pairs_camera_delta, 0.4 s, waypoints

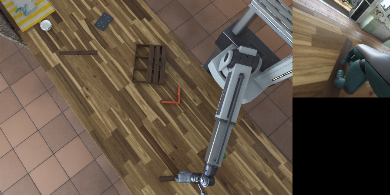R 243 537 1300, 2 21 98, -100 4 1, 0, tips 17 33 104, 19 62 105, 7 32 70, -8 29 64, -17 31 56. Base. Camera 1434, -2 -21 -98

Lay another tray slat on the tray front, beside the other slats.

position x=-48 y=-156 z=+15 rotation rx=+0.3 ry=+3.2 rz=+14.8 thumb thumb_x=+0 thumb_y=+3 thumb_z=-2 index index_x=+1 index_y=-5 index_z=-2 middle middle_x=+0 middle_y=+0 middle_z=+1 ring ring_x=+0 ring_y=+0 ring_z=+0 little little_x=+1 little_y=+0 little_z=+0
